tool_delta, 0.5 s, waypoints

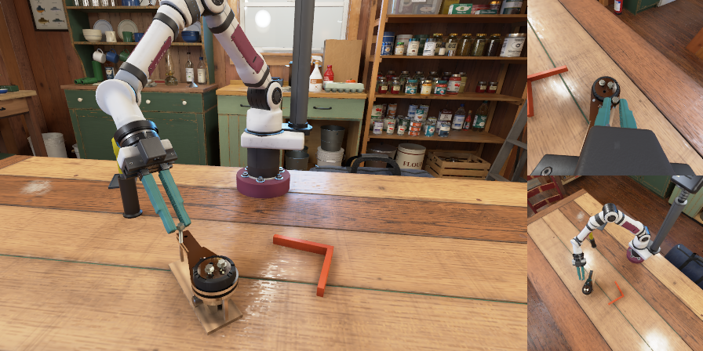R -134 247 403, 48 72 -51, -73 1 -68, 13. Camera 395, 0 38 93, 100 -1 0

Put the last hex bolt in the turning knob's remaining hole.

R512476543507512491487
